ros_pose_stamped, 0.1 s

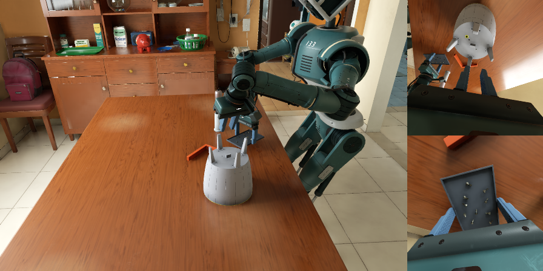R 382 111 47, -1 0 -100, 60 -80 -1, 96. L 502 445 276, 16 -39 -91, 93 37 0, 25. Base. Camera 595 1305 716, -2 -88 -48, -100 3 -3
right_pose: {position: {x: 0.3823, y: 0.1111, z: 0.0471}, orientation: {x: -0.950, y: -0.314, z: 0.002, w: 0.003}}
right_gripper: {position: 0.0958}
left_pose: {position: {x: 0.5020, y: 0.4453, z: 0.2765}, orientation: {x: 0.548, y: 0.809, z: -0.119, w: 0.179}}
left_gripper: {position: 0.0248}
base: {forward: 0.0000, left: 0.0000, turn_left: 0.000}

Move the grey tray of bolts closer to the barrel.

right_pose: {position: {x: 0.3841, y: 0.1106, z: 0.0321}, orientation: {x: -0.949, y: -0.314, z: -0.001, w: 0.003}}
right_gripper: {position: 0.0858}
left_pose: {position: {x: 0.5015, y: 0.4450, z: 0.2769}, orientation: {x: 0.548, y: 0.808, z: -0.119, w: 0.180}}
